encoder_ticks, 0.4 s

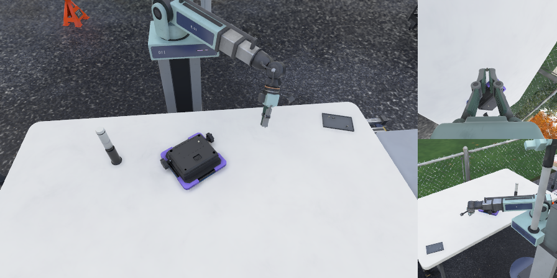R joints -46 81 62 61 -31 -69 -35, 563 377 130, 51 -18 -84, 86 5 51, 6. Torso joints 685. Base. Camera 1258 71 949, -61 5 -79, 9 100 0
1520,2968,62,61,1692,1262,1648,6,685,0,0,2048

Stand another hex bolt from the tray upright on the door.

1664,2981,41,41,1799,1268,1761,4,685,0,0,2048
